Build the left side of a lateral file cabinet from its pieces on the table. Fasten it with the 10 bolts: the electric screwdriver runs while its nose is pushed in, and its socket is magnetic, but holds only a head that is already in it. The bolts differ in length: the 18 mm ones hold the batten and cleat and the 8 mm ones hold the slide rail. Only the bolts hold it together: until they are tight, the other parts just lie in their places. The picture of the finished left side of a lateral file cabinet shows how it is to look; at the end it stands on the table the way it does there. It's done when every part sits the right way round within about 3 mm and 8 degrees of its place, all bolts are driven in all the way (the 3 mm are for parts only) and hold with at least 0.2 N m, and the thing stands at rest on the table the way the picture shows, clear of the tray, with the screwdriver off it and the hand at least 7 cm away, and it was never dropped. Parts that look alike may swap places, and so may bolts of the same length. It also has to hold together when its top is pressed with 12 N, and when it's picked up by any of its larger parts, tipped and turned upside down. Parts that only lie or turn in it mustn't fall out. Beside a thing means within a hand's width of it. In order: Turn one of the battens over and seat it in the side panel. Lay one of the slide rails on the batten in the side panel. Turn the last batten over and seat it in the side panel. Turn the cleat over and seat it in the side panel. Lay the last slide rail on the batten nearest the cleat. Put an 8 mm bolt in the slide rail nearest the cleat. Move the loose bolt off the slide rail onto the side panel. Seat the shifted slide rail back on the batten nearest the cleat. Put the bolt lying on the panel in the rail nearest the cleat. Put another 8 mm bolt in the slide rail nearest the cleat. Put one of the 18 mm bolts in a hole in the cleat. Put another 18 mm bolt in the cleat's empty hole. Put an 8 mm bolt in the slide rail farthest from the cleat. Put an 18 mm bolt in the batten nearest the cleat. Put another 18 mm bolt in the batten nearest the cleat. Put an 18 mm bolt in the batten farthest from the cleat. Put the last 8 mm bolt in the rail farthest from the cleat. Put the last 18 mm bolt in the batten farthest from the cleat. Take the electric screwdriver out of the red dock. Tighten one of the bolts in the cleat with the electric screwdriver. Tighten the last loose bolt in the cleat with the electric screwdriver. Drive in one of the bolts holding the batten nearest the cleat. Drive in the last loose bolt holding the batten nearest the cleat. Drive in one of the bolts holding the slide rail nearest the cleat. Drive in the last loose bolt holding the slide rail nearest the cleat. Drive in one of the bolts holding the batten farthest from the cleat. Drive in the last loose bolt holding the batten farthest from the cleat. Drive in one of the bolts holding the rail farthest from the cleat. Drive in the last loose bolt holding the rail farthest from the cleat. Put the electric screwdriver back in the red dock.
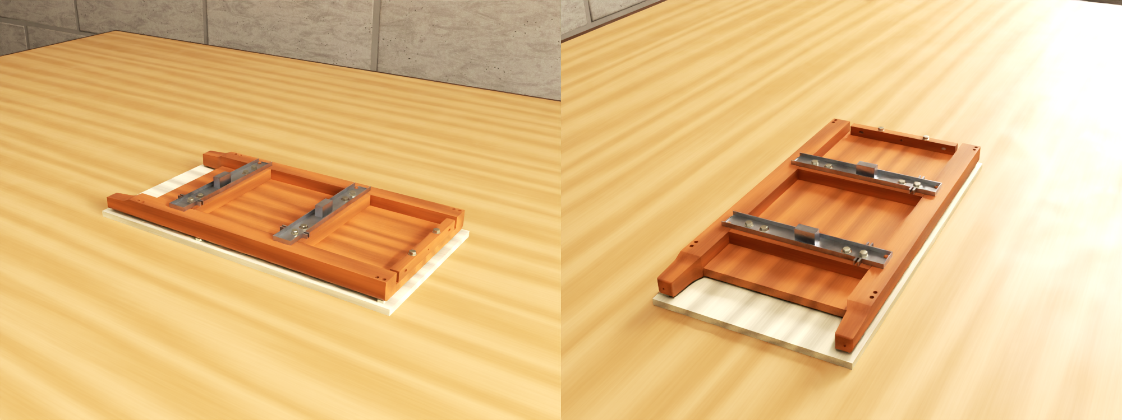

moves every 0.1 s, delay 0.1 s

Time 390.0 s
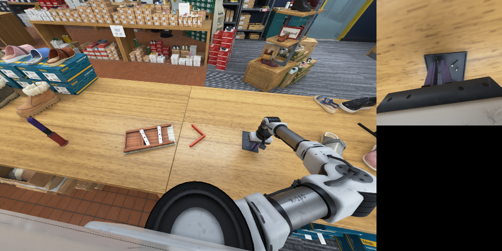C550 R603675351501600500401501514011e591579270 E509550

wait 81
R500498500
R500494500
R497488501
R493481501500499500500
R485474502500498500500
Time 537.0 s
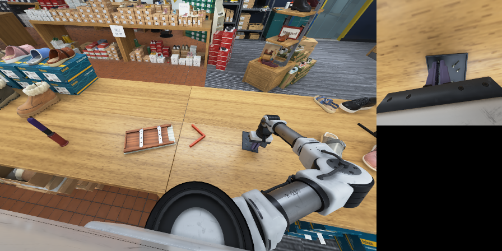C550 R602677350499600491401500514006e588581274 E509550

R495487500500499501500
R490479500499497503500
R480474500499493505500
R469472501498489507500
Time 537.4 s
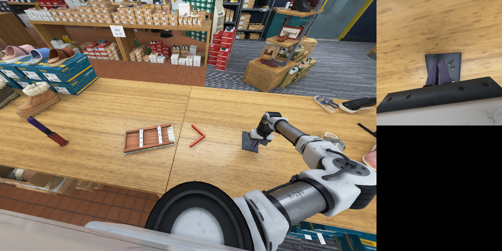C550 R599671350497600491401498512006e589578273 E509550

R458476501498486509500
R451483501498484511500
R447490500499482512500
R445495501500481512500
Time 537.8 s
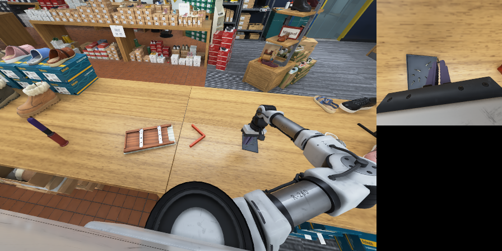C550 R582662351487598487401485491006e589574273 E509550

R444498500500481513500
R443498500501482514500
R443498500502482514500
R443498500502482514500
